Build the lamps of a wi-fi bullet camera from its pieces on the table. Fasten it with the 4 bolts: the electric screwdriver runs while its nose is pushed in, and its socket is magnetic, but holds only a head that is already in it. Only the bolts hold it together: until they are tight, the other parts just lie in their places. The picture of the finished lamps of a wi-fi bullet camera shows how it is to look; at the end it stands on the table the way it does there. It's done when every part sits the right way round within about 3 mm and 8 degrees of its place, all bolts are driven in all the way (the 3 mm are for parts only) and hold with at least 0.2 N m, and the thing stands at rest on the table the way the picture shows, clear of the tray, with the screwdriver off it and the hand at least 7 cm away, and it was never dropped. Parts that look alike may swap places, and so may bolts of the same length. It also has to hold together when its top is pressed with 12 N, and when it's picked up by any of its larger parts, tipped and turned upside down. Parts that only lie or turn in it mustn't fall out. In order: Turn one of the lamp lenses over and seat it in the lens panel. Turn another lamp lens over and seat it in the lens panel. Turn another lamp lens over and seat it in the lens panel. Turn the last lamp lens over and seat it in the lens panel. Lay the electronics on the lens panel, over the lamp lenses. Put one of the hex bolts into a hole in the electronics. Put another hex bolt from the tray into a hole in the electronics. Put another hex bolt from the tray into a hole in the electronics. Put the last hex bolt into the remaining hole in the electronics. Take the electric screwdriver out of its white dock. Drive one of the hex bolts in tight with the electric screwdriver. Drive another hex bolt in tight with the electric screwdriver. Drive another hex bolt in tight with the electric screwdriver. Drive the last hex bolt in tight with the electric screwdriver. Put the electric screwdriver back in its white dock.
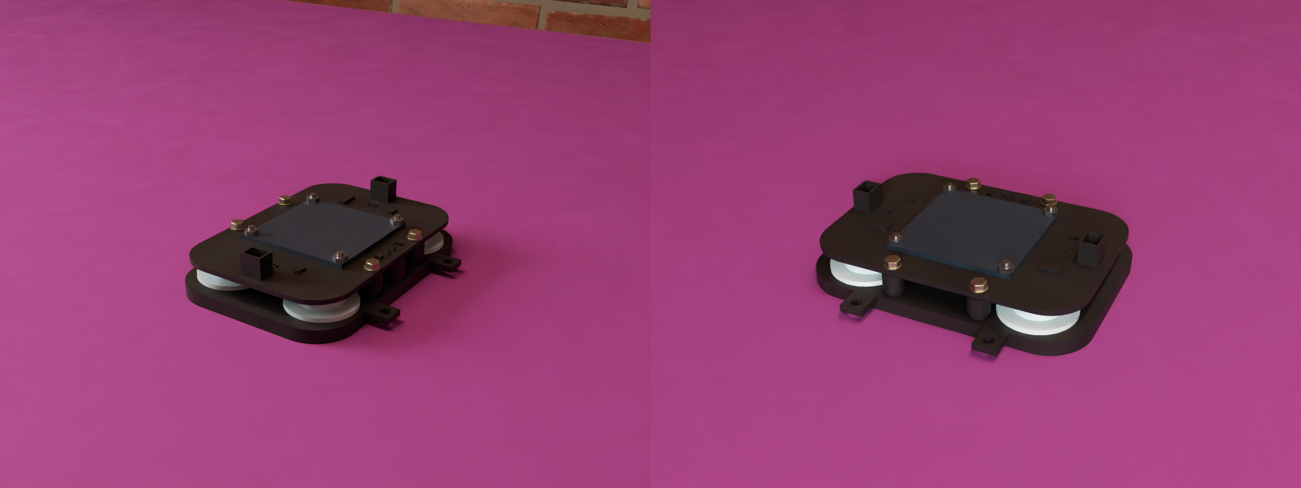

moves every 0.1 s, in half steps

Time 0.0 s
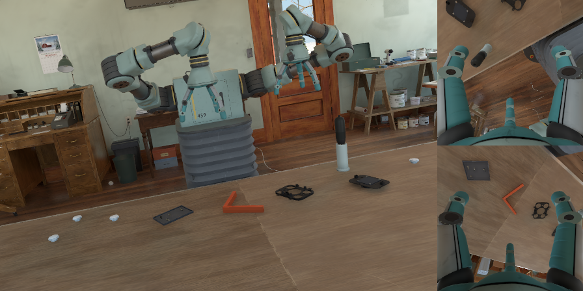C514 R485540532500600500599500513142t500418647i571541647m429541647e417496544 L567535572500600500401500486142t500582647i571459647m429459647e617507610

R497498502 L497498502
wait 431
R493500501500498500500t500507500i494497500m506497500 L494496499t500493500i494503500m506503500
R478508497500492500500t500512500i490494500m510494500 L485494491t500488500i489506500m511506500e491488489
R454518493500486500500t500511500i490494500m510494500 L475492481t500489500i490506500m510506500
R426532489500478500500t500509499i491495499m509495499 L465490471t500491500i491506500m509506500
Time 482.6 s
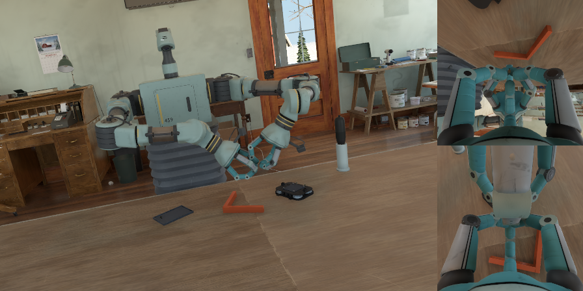C514 R516593527574567492457537418000t500492632i507504632m494504632e403544535 L520588527441581507530529409012t500514633i512493633m488493632e577538590

R498500501
hold
hold
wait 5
R497496502498500501500
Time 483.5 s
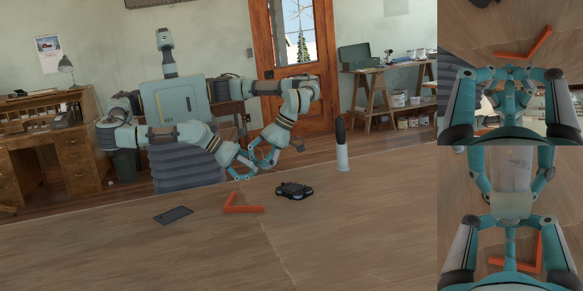C514 R516594527574567492457537418000t500492632i507504632m494504632e403544535 L520587527441581507530529409012t500514633i512493633m488493632e577538590

hold
hold
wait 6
L497500502
L491508505
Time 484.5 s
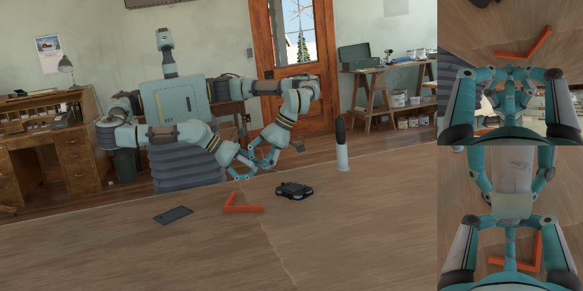C514 R516594527573568492457537418000t500492632i507504632m494504632e403544535 L520588527441581507530529409012t500514633i512493633m488493632e577538590

L487516505e495504494
L482518506
L484516505
hold
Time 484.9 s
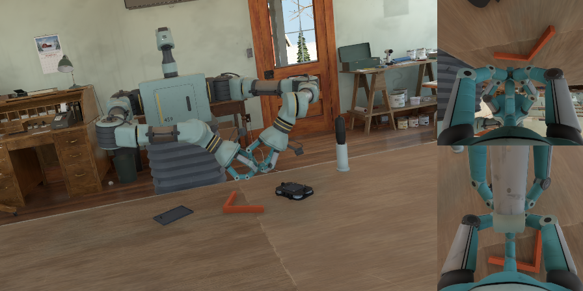C514 R516594527573568492457537418000t500492632i507504632m494504632e404544535 L518590528441581507530530409012t500514633i512493633m488493632e577538590

hold
hold
hold
hold
hold
Lm499500501
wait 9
Lm500500501
hold
hold
hold
Lt500495500i495503500m505502500
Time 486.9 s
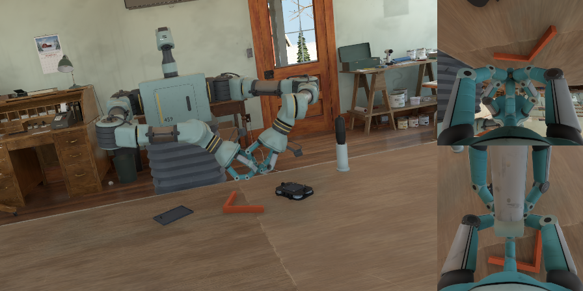C514 R516594527573568492457537418000t500492632i507504632m494504632e403544535 L518591528441581507530529409012t500514633i512493633m488494633e577539590

hold
Lt500495500m505502500
Lt500495500i494502499m505502500
Lt500495500i495502500m505502500
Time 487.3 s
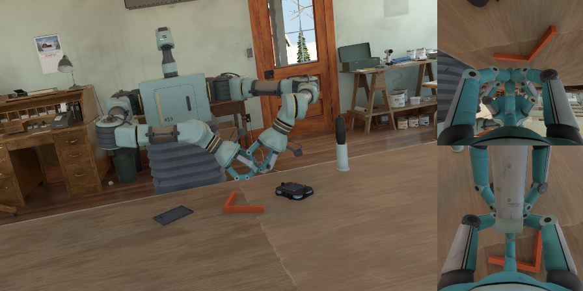C514 R516594527573568492457537418000t500492632i507504632m494504632e403544535 L518591528441581507530529409000t500508633i507496633m493496633e577539590

Lt500499499i498500499m502501499
Lt500499498i497501497m503502497
hold
Lt500496498i496502497m504502497
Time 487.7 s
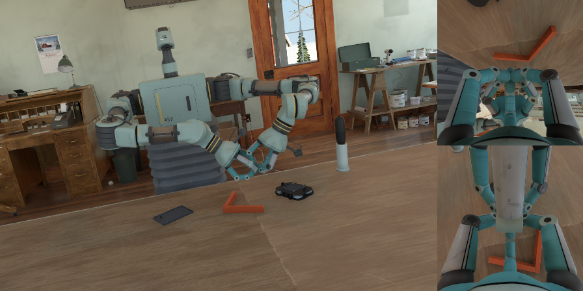C514 R516594527573568492457537418000t500492632i507504632m494504632e403544535 L518591528441581507530529409000t500508633i507496633m493496633e577539590

Li496502498m504502498
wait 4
Li496502498
hold
hold
Rt500501499i498499499m502499499
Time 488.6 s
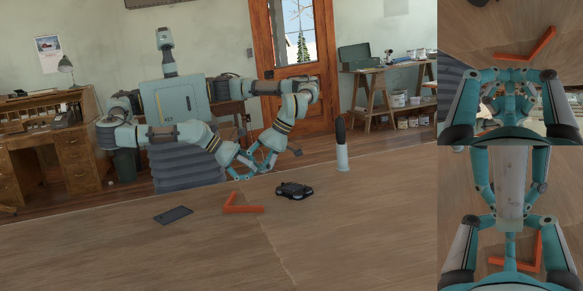C514 R516594527573568492457537418000t500492632i507504632m494504632e403544535 L518591528441581507530529409000t500508633i507496633m493496633e577539590

Rt500499500i501500500m499500500
Rt500498500i502501500m499501500
Rm499501500
hold
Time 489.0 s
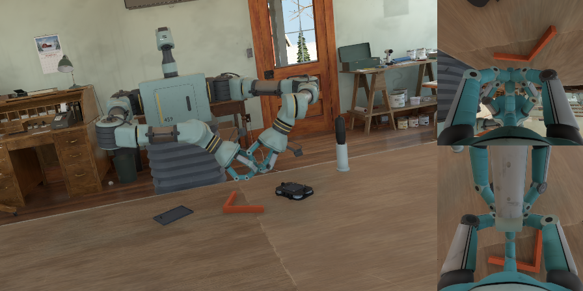C514 R516594527573568492457537418003t500491632i508505632m492505632e403544535 L518591528441581507530529409000t500508633i507496633m493496633e577539590

L497500502
L497498502m505503497
L500496503
Rt500499500 L502492503
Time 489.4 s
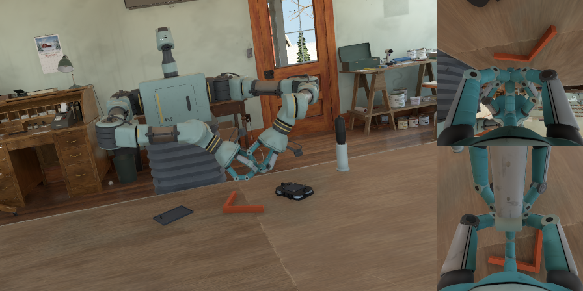C514 R516594527573568492457537418003t500491632i508505632m492505632e403544535 L518591528441581507530529409000t500508633i507496633m493496633e577539590

L507488502
R495494504 L510482500497504500500t500496497
R488490504t500499500m499500500 L513478500490514500500
R481484505t500496500i503502500m497502500 L512478499477532503500i496502498
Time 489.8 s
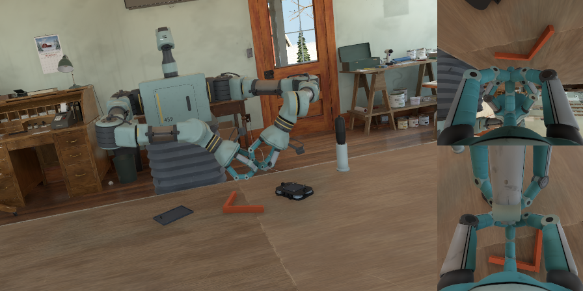C514 R516593527573568492457537418004t500489632i508505632m492505632e403543535 L520589528442581507527527408000t500507633i507496634m493496633e577538590

R475480504m496502500 L508480501460556504500
R475478504 L506484501445576505500
R478480504m498501501 L504486502434590506500
R484484505i501500501 L502490503432592507500
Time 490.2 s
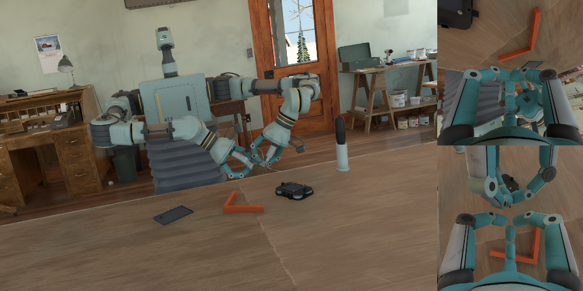C514 R513590527573568491457537418011t500486632i511507632m489507632e400542534 L521587528442581507489500401000t500507633i507496634m493496633e577537591

L501492502437588506500
L500496503451568505500
hold
L497496502486520501500
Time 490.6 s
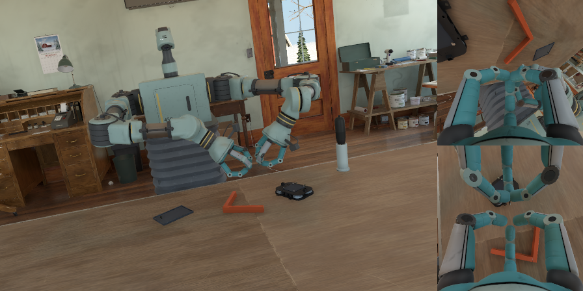C514 R512590528573568492457537418012t500486632i512507633m488507633e399541534 L522586527442581507457476413000t500507633i507496634m493496633e577537591

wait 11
Lm504504496
hold
hold
hold
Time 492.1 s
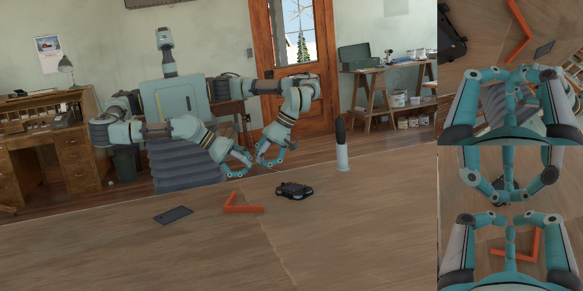C514 R512590528573568492457537418012t500486632i512507633m488507633e399541534 L521586528442581507455475415000t500507633i507496634m493496633e577537591

hold
hold
hold
hold
hold
hold
hold
hold
hold
hold
hold
hold
hold
hold
Lt500497498
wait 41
R494498502503504500500 L500500500498502497500
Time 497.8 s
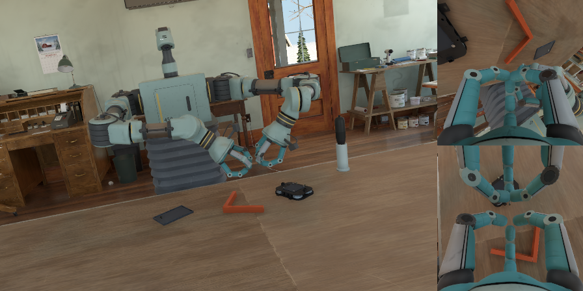C514 R512590528573568492457537418012t500486632i512507633m488507633e399541534 L521586528442581507455475415000t500507633i507496634m493496633e577537591

R487500500511514501500 L507506499493510491500
R476504498522528503500 L516514498485518481500
R464506496536544504500 L525520496479526473500
R452508494548556506500 L531524494474532467500
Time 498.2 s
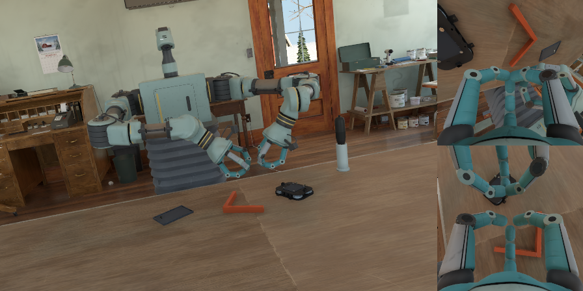C514 R509590527571569490447543427012t500486632i512507633m488507633e397542534 L524589527448585506447473420000t500508633i507496634m493496633e577536590

R445508492556566507500 L533526494473536463500
R440510491562572508500 L535530496475538461500
R438510492563576509500 L536530494476538460500
R435510492566576509500 L536532494479540460500i496503497m504503497
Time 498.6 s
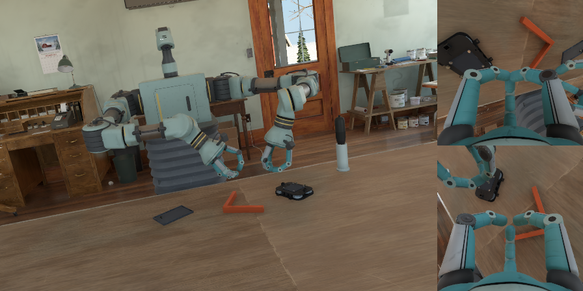C514 R500592526564575487426558467012t500486632i512507633m488507633e392545535 L530594526467594502428476436000t500508633i507496634m493496633e577533590

R435510495566576509500 L535532493479540460500
R435510492566576509500 L533532494481542459500
R435512492564578511500 L532532495484542460500
R437512491561580510500 L532532495487542457500
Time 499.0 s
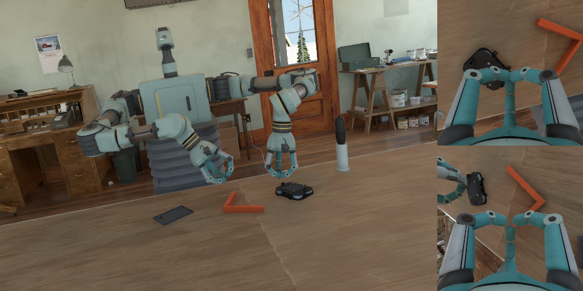C514 R490595525556582491420557520012t500486632i512507633m488507633e388547535 L536599524487599497411487455000t500508633i507496634m493496633e576532589

R439512490556582510500 L530532497490540457500
R439510490549586510500 L526532497492536463500
R437512491544588511500 L520536500495526474500
R438512492543590512500 L511534501
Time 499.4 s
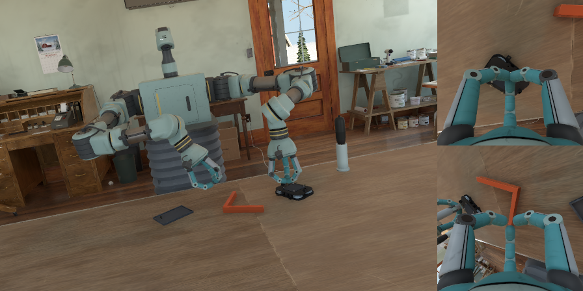C514 R481597523548588491438541567012t500486632i512507633m488507633e383549536 L541605523506600492403504474000t500508633i507496634m493496633e575531586

R438514492543592512500 L504524502497506492500
R437512491541592514500 L501512502498502497500i496502497
R437512491541592514500 L498502501
R437512491540590512500
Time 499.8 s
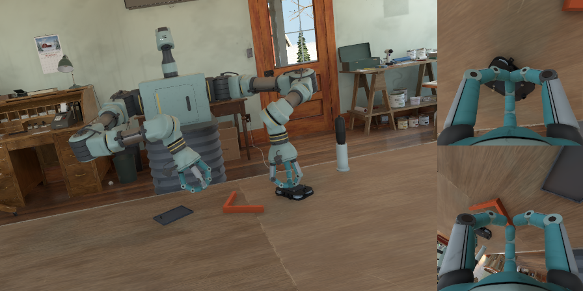C514 R471599522537592491476519595012t500486632i512507633m488507633e380551537 L542608523509599491403506477000t500508633i507496634m493496633e574532586

R437514488541590511500
R437512488540592512500
R436512489534594511500
R435510492528596513500
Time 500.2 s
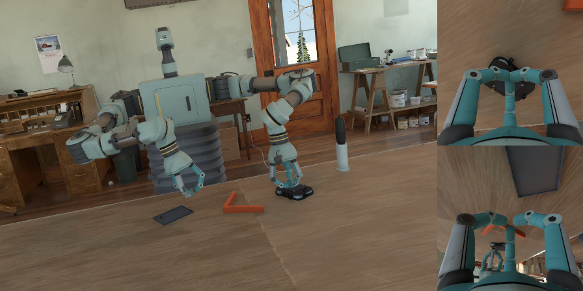C514 R463601521529596495518500598012t500486632i512507633m488507633e377553538 L542608523509599491403506477000t500508633i507496634m493496633e574532586

R435512495521596514500
R437512494518598514500
R438512492517598515500
R440512491515598513500
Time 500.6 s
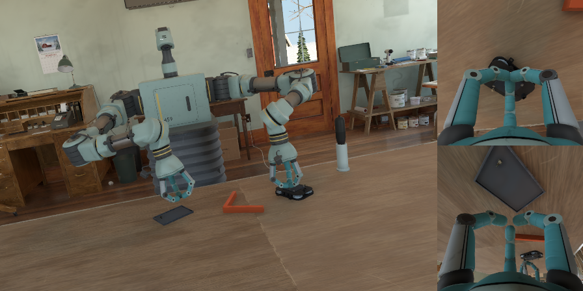C514 R452604519518598494569492572012t500486632i512507633m488507633e373554539 L542608523509599491403506477000t500508633i507496634m493496633e574532586

R443512492515598516500
R447512493515598516500
R451512493515598516500
R454512493514594515500e497494500
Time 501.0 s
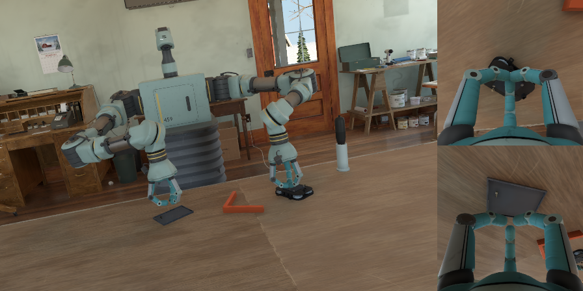C514 R444606517507600496596494527012t500486632i512507633m488507633e372556539 L542608523509599491403506477000t500508633i507496634m493496633e574532586

R454512493511582511500
R457516493510564510500
R464524496507542505500
R475528497
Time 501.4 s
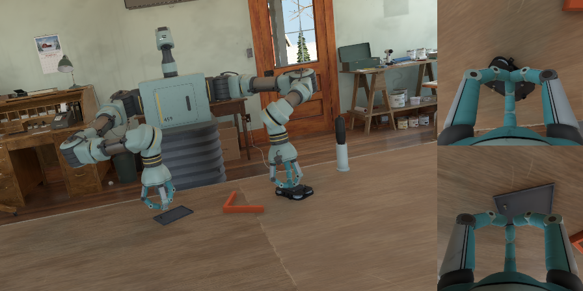C514 R438608516501600500600499490012t500486632i512507633m488507633e370555540 L542608523509599491403506477000t500508633i507496634m493496633e574532586

R484522500501510502500
hold
hold
hold
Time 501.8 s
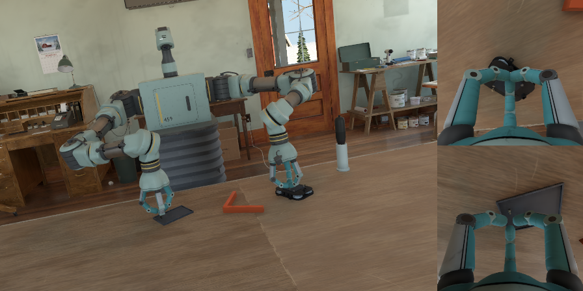C514 R435612516500600501599500483012t500486632i512507633m488507633e369557541 L542608523509599491403506477000t500508633i507496634m493496633e574532586

hold
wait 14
Li495502497
hold
hold
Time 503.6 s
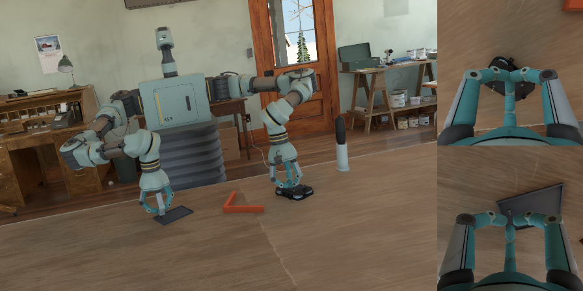C514 R436612516500600501599500484012t500486632i512507633m488507633e369557541 L542608523509599491403506477000t500508633i507496634m493496633e574532586

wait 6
L498500501
L501506502
L503510500
L504512499
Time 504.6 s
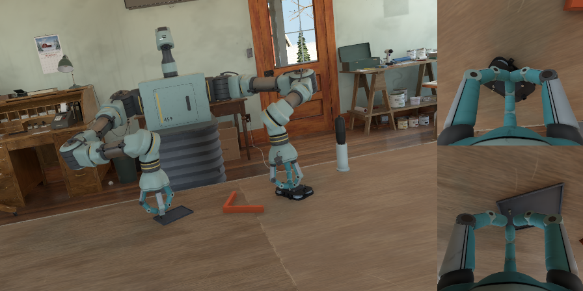C514 R435612516500600501599500484012t500486632i512507633m488507633e369557541 L542609523509599491403506477000t500508633i507496634m493496633e574533586

L503512498
L502510499
L500508500
hold
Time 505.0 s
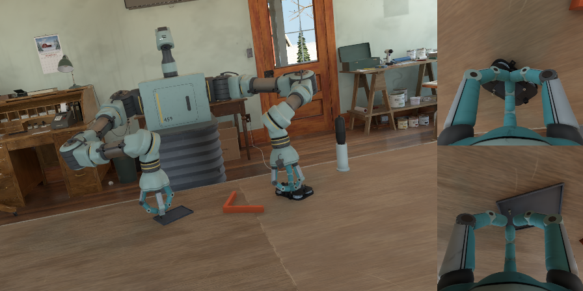C514 R436612516500600501599500484012t500486632i512507633m488507633e369557541 L543611523509599491403506477000t500508633i507496634m493496633e574534586

Lm503503498
hold
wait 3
Li496503497m504503497
hold
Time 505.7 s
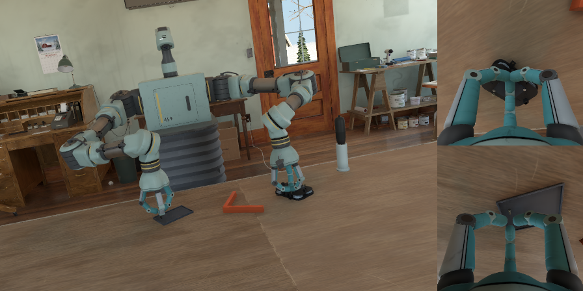C514 R435612516500600501599500484012t500486632i512507633m488507633e369557541 L543611522509599491403506477000t500508633i507496634m493496633e574534586

hold
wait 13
L500498503
L498496504
L498492504
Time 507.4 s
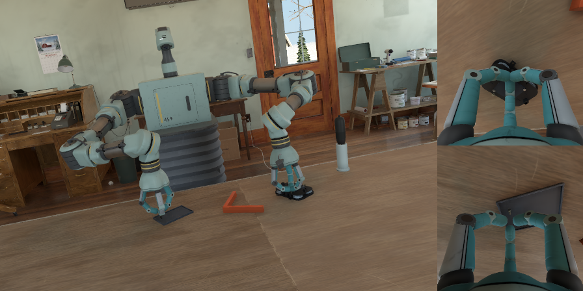C514 R435612516500600501599500484012t500486632i512507633m488507633e369557541 L543611522509599491403506477000t500508633i507496634m493496633e574534586

L495492507i497503497
L493494508
hold
L495498504i496502497
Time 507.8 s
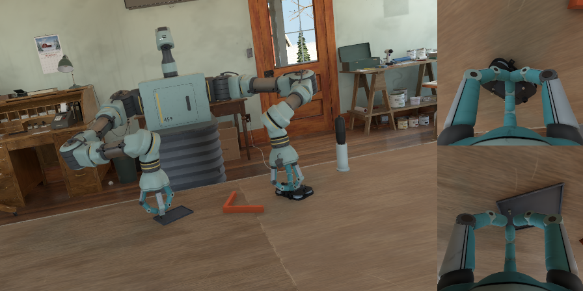C514 R436612516500600501599500484012t500486632i512507633m488507633e369557541 L542611523509599491403506477000t500508633i507497634m493496633e574534586

L498500501
L498502501
L498502501
hold
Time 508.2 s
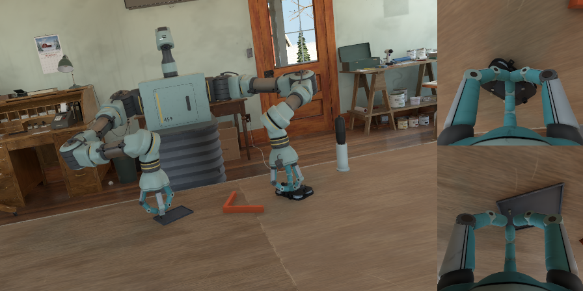C514 R435612516500600501599500484012t500486632i512507633m488507633e369557541 L542611523509599491403506477000t500508633i507497634m493496633e574534586

L498500501
hold
hold
hold
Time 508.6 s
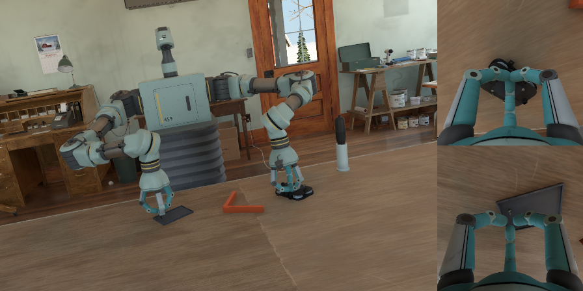C514 R435612516500600501599500484012t500486632i512507633m488507633e369557541 L542612523509599491403506477000t500508633i507497634m493496633e574534586

hold
hold
hold
hold
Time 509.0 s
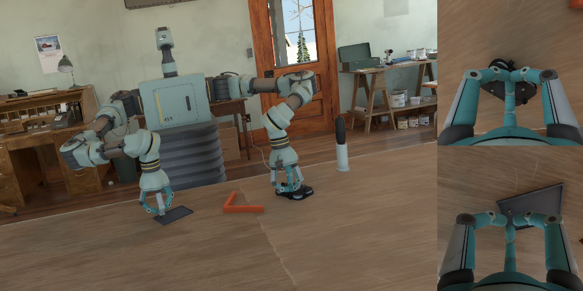C514 R435612516500600501599500484012t500486632i512507633m488507633e369557541 L542612523509599491403506477000t500508633i507497634m493496633e574534586

hold
hold
hold
Lm504504497
hold
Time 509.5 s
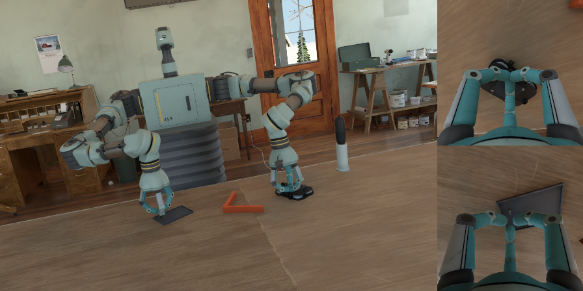C514 R436612516500600501599500484012t500486632i512507633m488507633e369557541 L542612523509599491403506477000t500508633i507497634m493496634e574534586

Li496501498
hold
hold
hold
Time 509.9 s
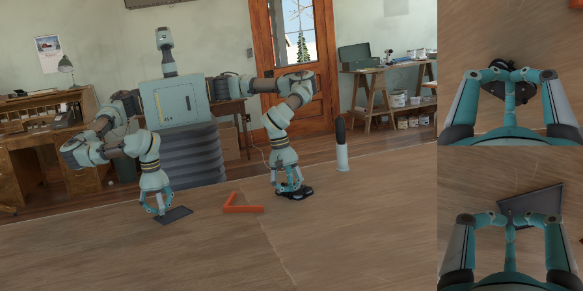C514 R436612516500600501599500484012t500486632i512507633m488507633e369557541 L542612523509599491403506477000t500508633i507496634m493496634e574534586

Li497502497m504503497
hold
hold
hold
Lm504502497
